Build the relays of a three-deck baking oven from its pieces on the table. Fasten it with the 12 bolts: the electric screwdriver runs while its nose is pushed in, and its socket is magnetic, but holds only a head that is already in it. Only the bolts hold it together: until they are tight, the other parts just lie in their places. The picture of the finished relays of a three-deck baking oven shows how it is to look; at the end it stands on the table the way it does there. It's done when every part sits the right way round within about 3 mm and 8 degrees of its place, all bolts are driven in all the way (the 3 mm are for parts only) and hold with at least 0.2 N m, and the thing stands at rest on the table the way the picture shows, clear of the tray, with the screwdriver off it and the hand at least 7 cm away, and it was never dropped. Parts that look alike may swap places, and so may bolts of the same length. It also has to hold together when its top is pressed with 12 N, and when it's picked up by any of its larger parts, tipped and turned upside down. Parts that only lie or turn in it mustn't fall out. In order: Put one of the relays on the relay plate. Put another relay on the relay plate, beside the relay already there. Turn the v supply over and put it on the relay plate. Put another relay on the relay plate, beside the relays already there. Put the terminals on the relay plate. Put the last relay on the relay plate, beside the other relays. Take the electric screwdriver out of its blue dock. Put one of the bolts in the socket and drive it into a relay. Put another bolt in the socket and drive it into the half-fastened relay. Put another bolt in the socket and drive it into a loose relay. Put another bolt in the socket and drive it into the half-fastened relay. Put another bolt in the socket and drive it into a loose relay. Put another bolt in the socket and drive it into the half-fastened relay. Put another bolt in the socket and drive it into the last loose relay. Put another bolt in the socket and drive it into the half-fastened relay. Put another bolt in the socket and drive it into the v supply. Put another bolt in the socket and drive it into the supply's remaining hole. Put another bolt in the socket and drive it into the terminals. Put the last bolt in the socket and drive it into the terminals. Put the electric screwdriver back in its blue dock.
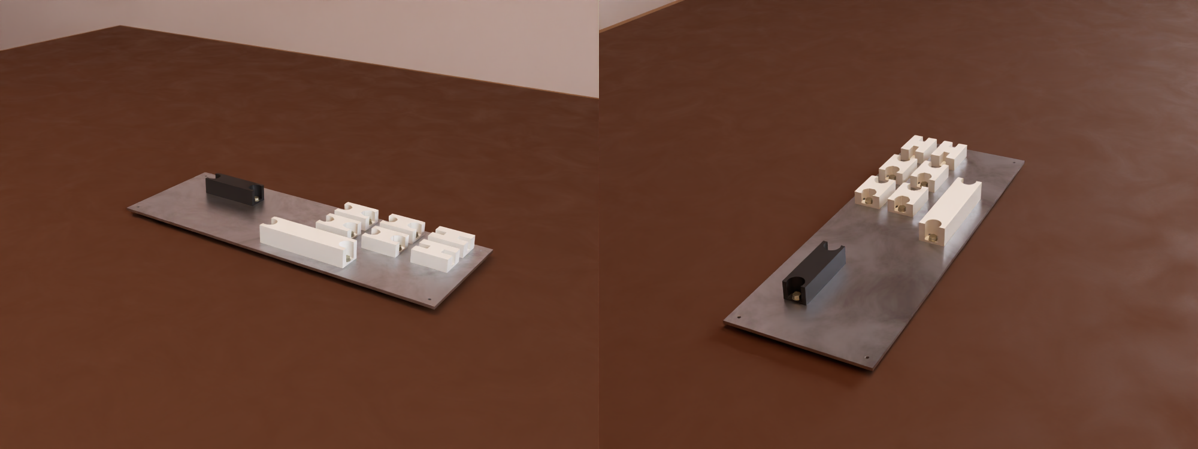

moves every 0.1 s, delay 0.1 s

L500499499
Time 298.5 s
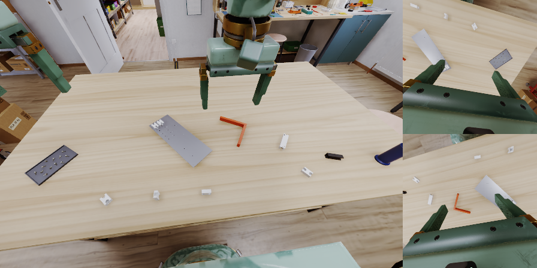C551 R513553317500600500401500487110e583501301 L414540310500600500401500487110e373508255

hold
R500499499
L500500500
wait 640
R499500499500500501500
R497501497499500502500
R495501495497501504500e501501500
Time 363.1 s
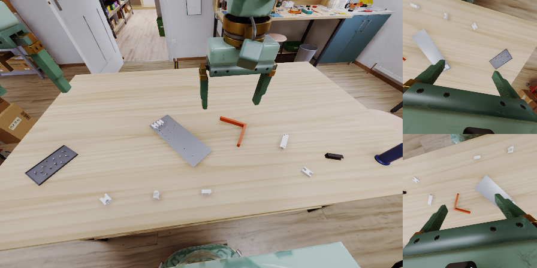C551 R513553317500600500401500487110e584502301 L414541310500600500401500487110e373508255

R491501493495502506500
R488500491494503508500e502502500
R484500489492503510500e503502500
R481498487491504512500e504504500
R478496485489506514500e505506501
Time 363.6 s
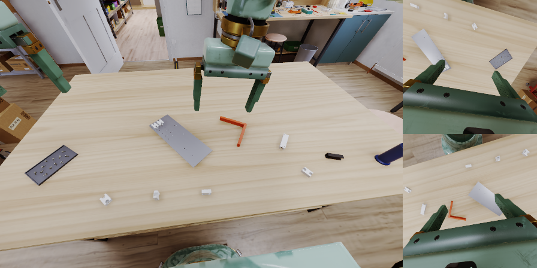C551 R506554312486598489401485493110e585503301 L414541310500600500401500487110e373508255

R475494484487508516500e506507501
R472489484485510518500e506507500
R470485485482512519500e507509501
R468479488480514521500e507509501
R467472490478517522500e508508500
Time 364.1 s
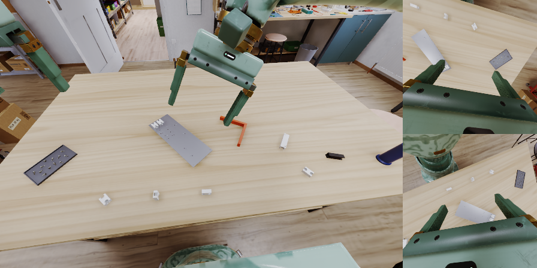C551 R492548304453583469412457518110e588506301 L414540310500600500401500487110e373507255

R468468495475520522500e508511501
R469461505472523522500e509511500
R472458514469525521500e509512500
R477458524467527521500e509514500
R484458535464530520500e510513499
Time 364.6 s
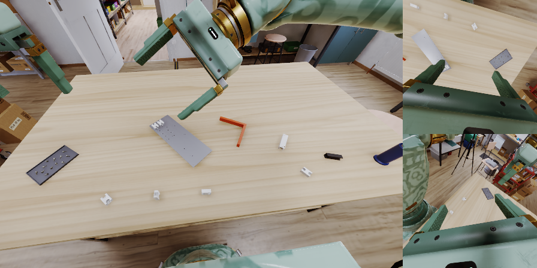C551 R476532305418545464444450566110e590511302 L414541311500600500401500487110e373508255

R491462546461532519500e510513499 Le500502501
R499472556459533518500
R508483566458534516500
R518493569457534514500
R527509568455535512500
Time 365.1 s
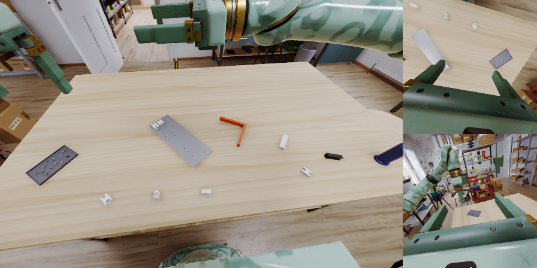C551 R474515334401500511511514599110e596519301 L414541311500600500401500487110e373508255

R534525565454535510500e509509497
R540540559454535507500e509512498 L500500500
R545554549453534504500e509513497
R548560534454533503500
R549565517456531501500e508510496
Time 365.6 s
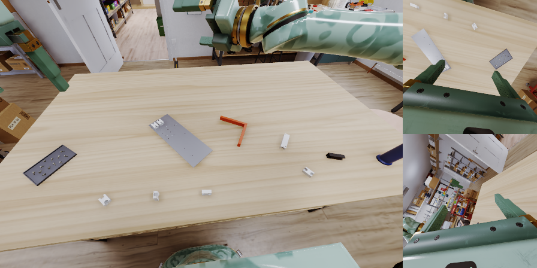C551 R493533365425521562550580533110e601523299 L414540310500600500401500487110e373508254

R550570504456530498500e508511497
R553563496458529497500
R561542491463531497500
R567523485467533497500
R565513479470532497500
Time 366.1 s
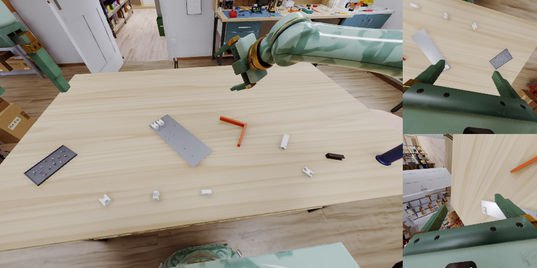C551 R523562366462570560544571445110e607522295 L414540310500600500401500487110e373508255

R560510475472530496500
R553506472475526496500
R547502469477524497500
R541498468479521497500e509494488
R535496469481518497500
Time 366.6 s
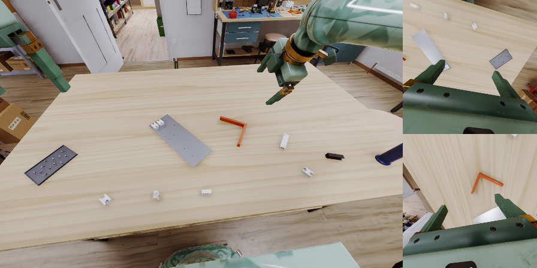C551 R552566352490594533507534406110e613517287 L414540310500600500401500487110e373508255

R529495472484515497500
R525494474486513497500
R520494477488510498500
R516494481490508499500e505499494
R513495484492507499500
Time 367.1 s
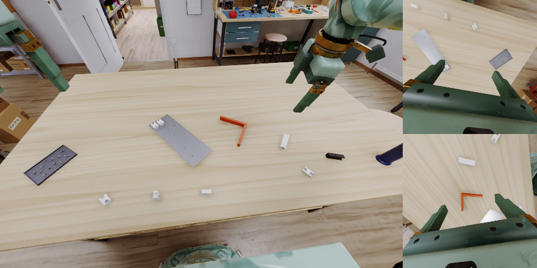C551 R565563338499600509485509402110e617515282 L414540310500600500401500487110e373507255

R510496487494505499500
R507498491495503499500
R503498496
hold
hold
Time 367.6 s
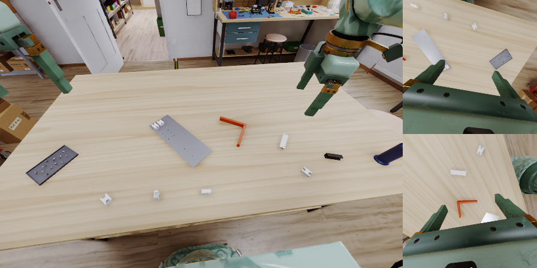C551 R569563334500600501478501402110e618516281 L414541310500600500401500487110e373508255

hold
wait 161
R500499499500500500460
R500500499500500500460
R499500499500500500460
R493503497500500501460
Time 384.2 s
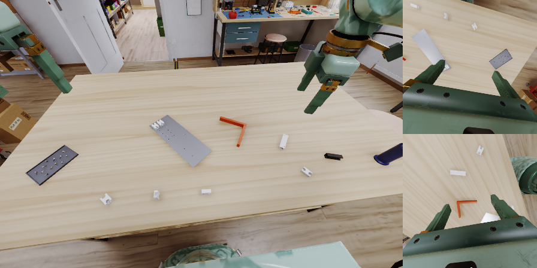C551 R569563334501600500478501402078e618516281 L414541311500600500401500487110e373508255

R486507494501499503468
R478512490501498504500
R470515486501498506500
R461518483501497508500
R455520482502497509500
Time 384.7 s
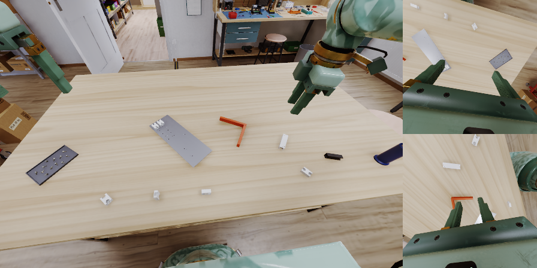C551 R558569329493600502481500402037e617519283 L414541311500600500401500487110e373508255

R451521481502496510500
R451520481502496511500
R451520481502496512500
R451520481501496512500
R450519481501496511500
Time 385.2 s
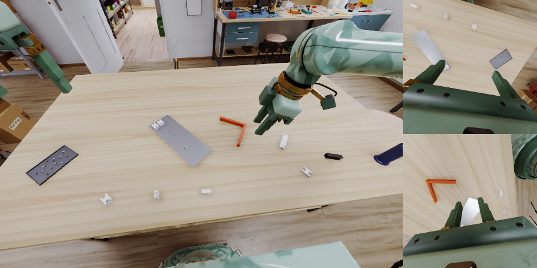C551 R532580319475597504488501401037e612524291 L414541311500600500401500487110e373508255

R450520481501496511500
R452520481501496511500e480513519
R454520481501496511500
R455519480501497511500
R453520479501497512500
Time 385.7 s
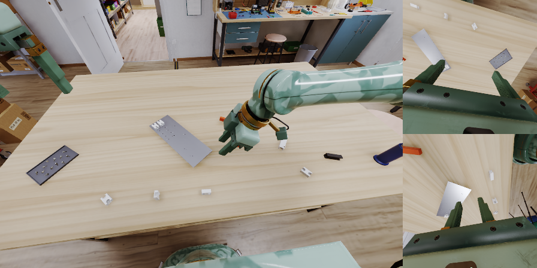C551 R509591311459591502495500400037e603530299 L414541311500600500401500487110e373508256

R452520479501496512500
R452520480500496511500
R451521480500496511500
R451522479500496511500
R451522478500497511500
